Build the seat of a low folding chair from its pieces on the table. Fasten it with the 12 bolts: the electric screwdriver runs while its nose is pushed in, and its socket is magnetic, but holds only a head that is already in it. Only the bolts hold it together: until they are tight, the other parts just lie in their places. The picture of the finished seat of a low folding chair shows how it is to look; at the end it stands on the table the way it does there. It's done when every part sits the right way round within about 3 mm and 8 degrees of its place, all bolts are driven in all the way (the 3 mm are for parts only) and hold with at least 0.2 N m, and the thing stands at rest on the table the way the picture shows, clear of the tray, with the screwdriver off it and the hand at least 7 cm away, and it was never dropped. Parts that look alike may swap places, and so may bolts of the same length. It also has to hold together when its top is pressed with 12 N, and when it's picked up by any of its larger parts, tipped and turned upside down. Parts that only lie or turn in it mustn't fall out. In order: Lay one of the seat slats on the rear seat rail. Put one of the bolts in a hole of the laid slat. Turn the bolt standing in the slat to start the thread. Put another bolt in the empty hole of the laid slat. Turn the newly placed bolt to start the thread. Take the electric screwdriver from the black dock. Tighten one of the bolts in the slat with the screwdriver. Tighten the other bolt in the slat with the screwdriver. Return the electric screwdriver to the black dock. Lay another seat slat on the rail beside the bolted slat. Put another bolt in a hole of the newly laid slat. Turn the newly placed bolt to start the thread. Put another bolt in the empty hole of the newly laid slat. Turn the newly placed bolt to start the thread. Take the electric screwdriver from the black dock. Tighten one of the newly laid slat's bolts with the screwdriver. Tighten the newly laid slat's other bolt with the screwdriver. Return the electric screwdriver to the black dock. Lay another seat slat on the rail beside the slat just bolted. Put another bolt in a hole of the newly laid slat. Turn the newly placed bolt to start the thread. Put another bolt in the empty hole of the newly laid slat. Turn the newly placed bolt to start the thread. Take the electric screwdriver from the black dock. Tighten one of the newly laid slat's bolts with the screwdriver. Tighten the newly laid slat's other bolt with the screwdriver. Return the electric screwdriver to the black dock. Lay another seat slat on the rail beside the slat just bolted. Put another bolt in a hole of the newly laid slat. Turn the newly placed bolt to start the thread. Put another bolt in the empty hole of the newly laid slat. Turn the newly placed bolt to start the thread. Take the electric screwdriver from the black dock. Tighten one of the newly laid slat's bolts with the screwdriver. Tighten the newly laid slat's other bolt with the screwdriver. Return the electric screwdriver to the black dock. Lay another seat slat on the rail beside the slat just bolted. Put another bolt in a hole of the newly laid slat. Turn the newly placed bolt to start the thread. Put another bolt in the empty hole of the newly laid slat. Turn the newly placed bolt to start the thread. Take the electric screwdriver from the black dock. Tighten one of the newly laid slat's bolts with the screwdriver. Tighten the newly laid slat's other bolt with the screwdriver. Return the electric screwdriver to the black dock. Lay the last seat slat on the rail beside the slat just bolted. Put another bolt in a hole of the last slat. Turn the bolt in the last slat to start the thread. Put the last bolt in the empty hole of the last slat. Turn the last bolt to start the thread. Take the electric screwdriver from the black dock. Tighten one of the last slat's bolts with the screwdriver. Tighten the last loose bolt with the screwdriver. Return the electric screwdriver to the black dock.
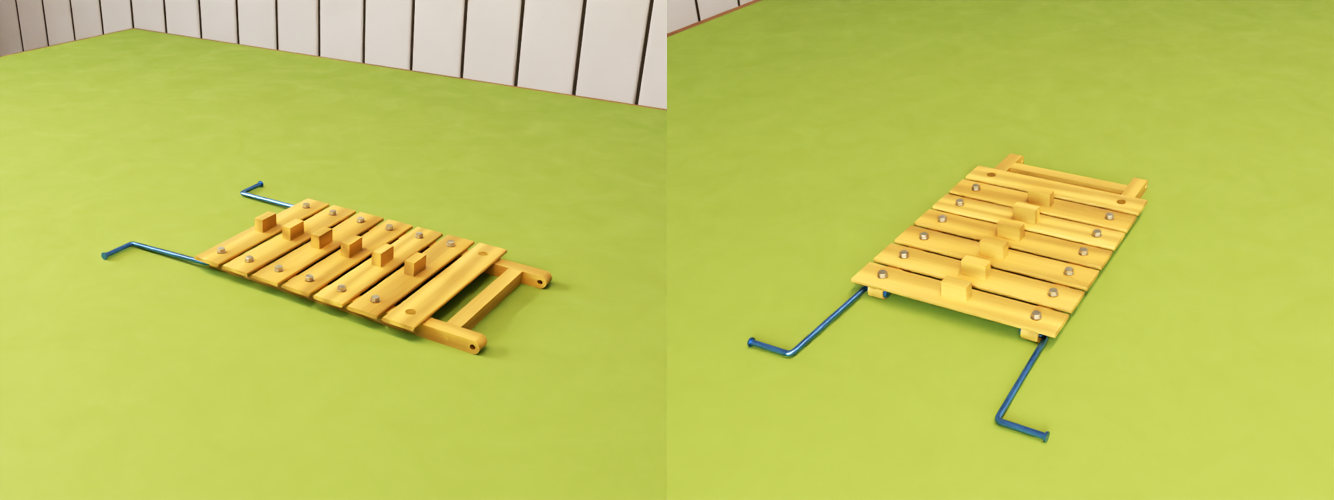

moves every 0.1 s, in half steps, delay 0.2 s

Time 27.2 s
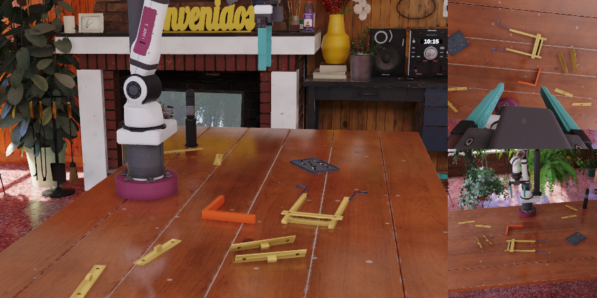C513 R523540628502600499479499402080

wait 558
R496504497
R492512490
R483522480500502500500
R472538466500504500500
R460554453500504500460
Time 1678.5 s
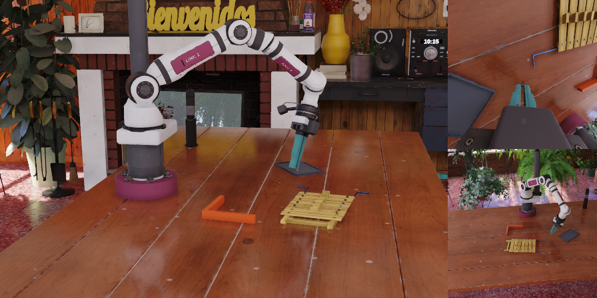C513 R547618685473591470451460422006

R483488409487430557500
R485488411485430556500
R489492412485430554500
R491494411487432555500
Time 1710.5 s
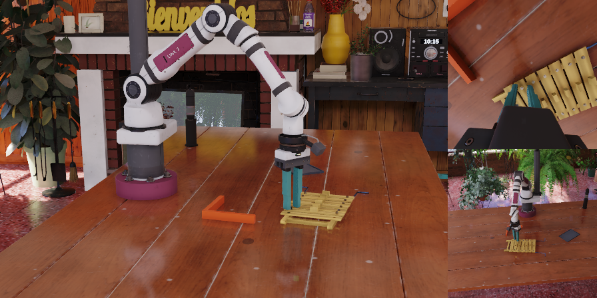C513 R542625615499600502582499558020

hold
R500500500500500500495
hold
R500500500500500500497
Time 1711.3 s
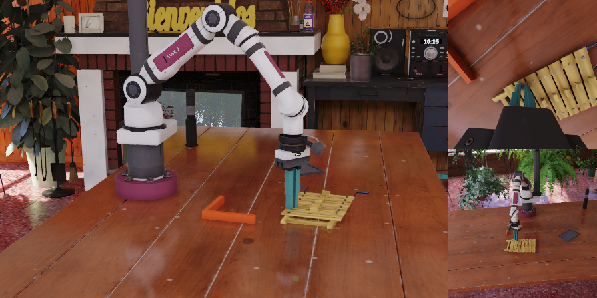C513 R542625615499600502583499555006

R500502500500608498500
R500502500500612498500
R500502500500614500500
R500502500500612500500
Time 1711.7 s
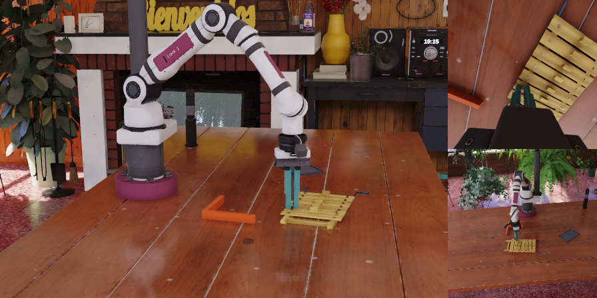C513 R541625615502600502600498495006

R500502500500612498500
R500502500500612498500
R500502500500612500500
R500502500500612500500
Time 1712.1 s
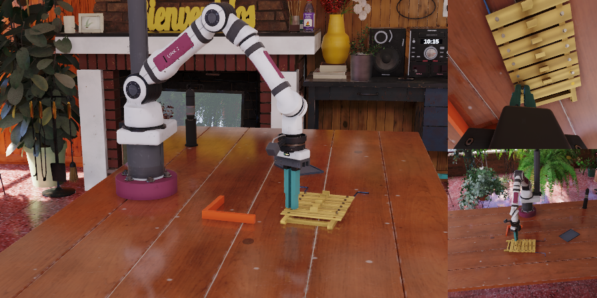C513 R540625614503600500563498422006

R500502500500612498500
R500502500500612498500
R502502500500612500500
R502502500500598500500
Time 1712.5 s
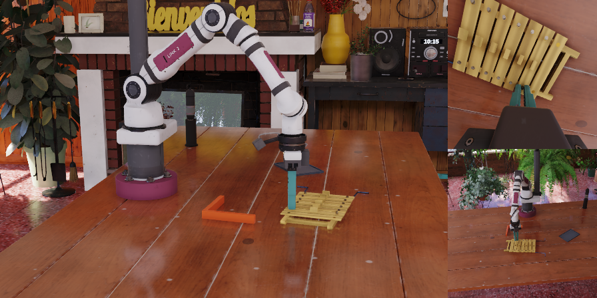C513 R539625615503600497485498401006

R502502500500556498500
R500502500500520498500
hold
hold
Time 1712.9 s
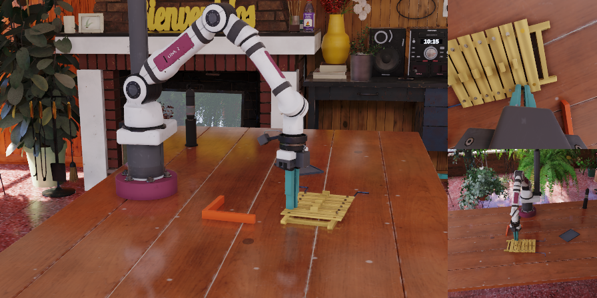C513 R539625616501600496435498424006

hold
R500502500500508500500
R500502500500548500500
R502502500500590498500
R502502500500608498500
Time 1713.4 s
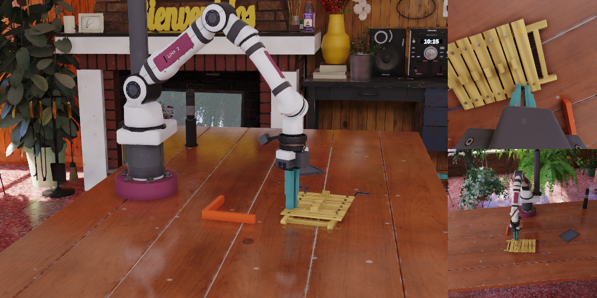C513 R539625616500600496424498435006

R502502500500612498500
R500502500498612498500
R500502500499612496500
R500502498499612496500
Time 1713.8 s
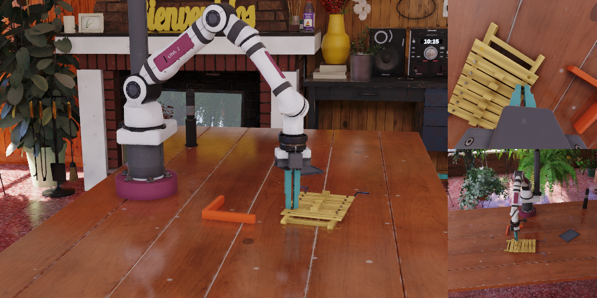C513 R540625617498600497401499511006

R500500498500612498500
R500500500500612498500
R500500500498612498500
R500500500498612498500
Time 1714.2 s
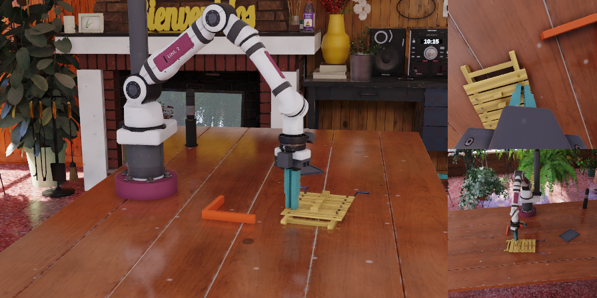C513 R541625617498600498441500581006

R500500500500612498500
R500500500500612498500
R500500500498600498508
R500500500498560500500
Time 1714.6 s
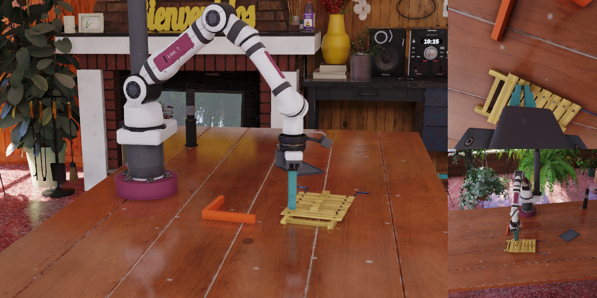C513 R542625616498600500521501598006

R500500500500522500500
hold
R500500500500488500500
R500500500500448500500
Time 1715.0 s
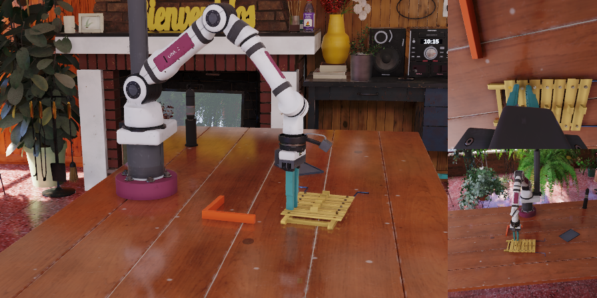C513 R542625616498600500546501589014

R500498500500410502500
R500498500500392502500
R500500500502388502500
R500500500502388502500
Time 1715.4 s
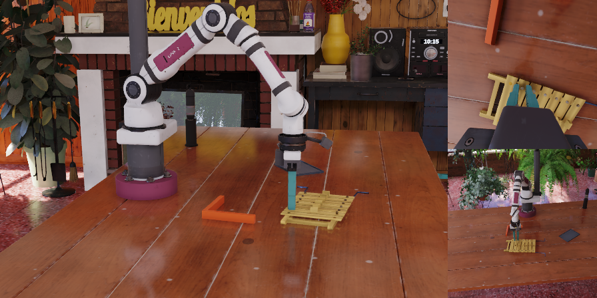C513 R542625616498600499492501600014

R500500500500390502500
R500500500500388502500
R500500500502388502500
R500500500502390502500
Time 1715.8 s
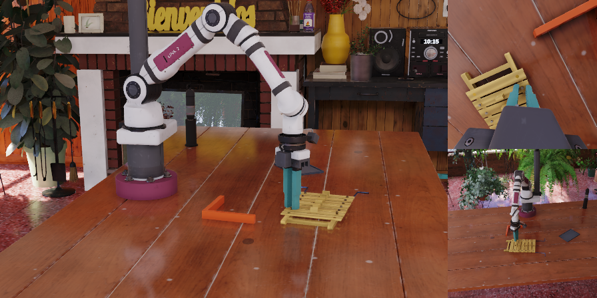C513 R541625617498600497421500561014

R500500500500390502500
R500500500500388502500
R500500500502388502500
R500500500502388502500
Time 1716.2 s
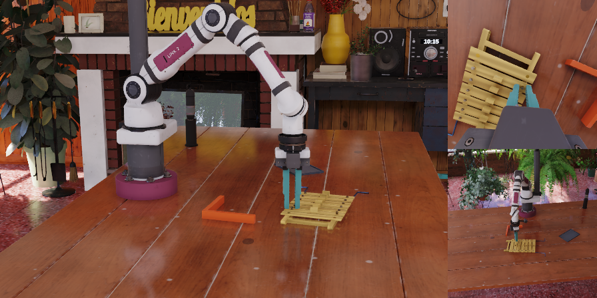C513 R540625617500600496401499484014

R500500500500388502500
R500500500500388502500
R500500500500388502500
R500500500500388502500
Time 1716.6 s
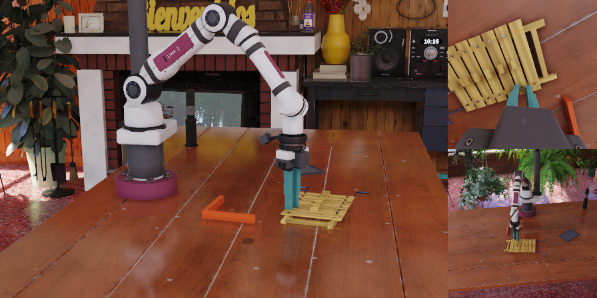C513 R539625616501600497445498416014

R500500500500388502500
R500500500500388502500
R500500500500400502494
R500500500500440502500
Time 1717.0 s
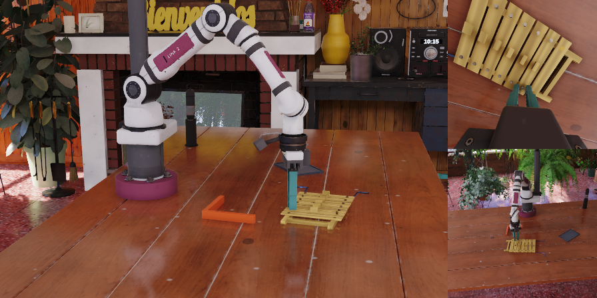C513 R540625615502600498515498401014

R500500500500478500500
hold
R500500500500502500497
R500500500500502500500
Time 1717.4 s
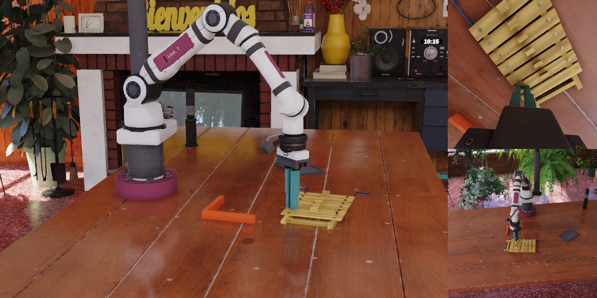C513 R540625614502600499550498414007

R500500500500510500500
R500500500500550500500
R500502500500590498500
R500502500500608498500
